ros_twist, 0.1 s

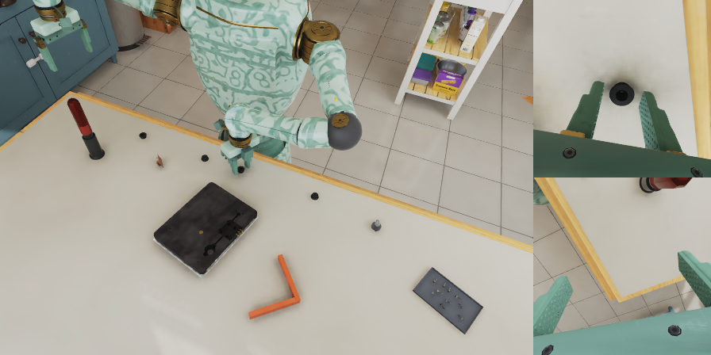R 400 -400 1052, 0 0 -100, 98 -20 0, 110. L 364 114 780, 0 1 -100, -87 50 1, 38. Base. Camera 1048 448 1671, -59 -21 -78, -39 92 4

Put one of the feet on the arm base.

right_twist: {linear: {x: 0.000, y: 0.000, z: 0.000}, angular: {x: 0.00, y: 0.00, z: 0.00}}
right_gripper: {position: 0.110}
left_twist: {linear: {x: 0.000, y: 0.001, z: -0.012}, angular: {x: 0.00, y: 0.00, z: 0.00}}
left_gripper: {position: 0.038}
cmd_vel: {linear: {x: 0.000, y: 0.000}, angular: {z: 0.00}}
